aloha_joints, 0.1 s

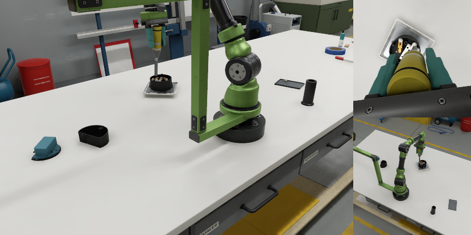R joints -15 25 -21 81 -22 102 -32, 424 7 982, -15 3 -99, 10 99 1, 41. Camera -573 751 1269, 69 -58 -44, -65 -76 -2
[-0.265, 0.431, -0.368, 1.415, -0.386, 1.779, -0.559, 0.44]

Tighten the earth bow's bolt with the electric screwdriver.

[-0.297, 0.334, -0.374, 1.563, -0.337, 1.615, -0.478, 0.34]
